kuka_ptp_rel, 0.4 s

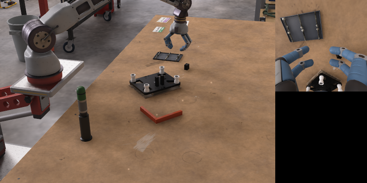R joints -45 60 58 1 68 52, 796 506 85, -8 -6 -99, 99 -13 -8, 50, tips 18 -38 139, 18 28 131, -18 30 131, -18 -28 131. Torso joints 380. Base. Camera 1271 -1524 928, -29 84 -46, 95 31 -4

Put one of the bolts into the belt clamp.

PTP_REL {A1 -2.34, A2 1.38, A3 -2.32, A4 1.37, A5 4.50, A6 -0.84}
GRIP(25.3)
SET_thumb({thumb_x 0.0, thumb_y 10.2, thumb_z -5.3})
SET_index({index_x 0.0, index_y -6.5, index_z 0.0})
SET_middle({middle_x 0.0, middle_y -6.6, middle_z 0.0})
SET_ring({ring_x 0.0, ring_y 6.5, ring_z 0.0})
